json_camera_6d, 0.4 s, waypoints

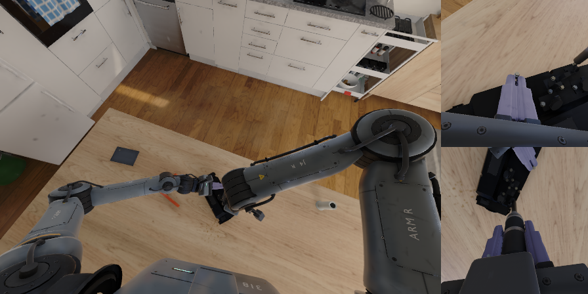R 53 222 606, 1 39 92, 41 -84 35, 30. L -1 209 783, 76 20 61, 5 93 -38, 2. Base. Head 10 68. Camera 860, 0 -38 -93
{"right": {"position": [0.053, 0.222, 0.606], "rotation": [-0.911, -0.379, 0.166, 0.413, -0.840, 0.352], "gripper": 0.030}, "left": {"position": [-0.001, 0.209, 0.783], "rotation": [0.642, -0.320, -0.696, 0.055, 0.925, -0.375], "gripper": 0.002}, "base": [0.000, 0.000, 0.000], "head": [0.176, 1.185]}

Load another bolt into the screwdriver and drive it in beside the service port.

{"right": {"position": [0.054, 0.224, 0.609], "rotation": [-0.910, -0.379, 0.166, 0.414, -0.840, 0.352], "gripper": 0.001}, "left": {"position": [-0.002, 0.210, 0.785], "rotation": [0.647, -0.320, -0.692, 0.055, 0.925, -0.375], "gripper": 0.003}, "base": [0.000, 0.000, 0.000], "head": [0.179, 1.186]}
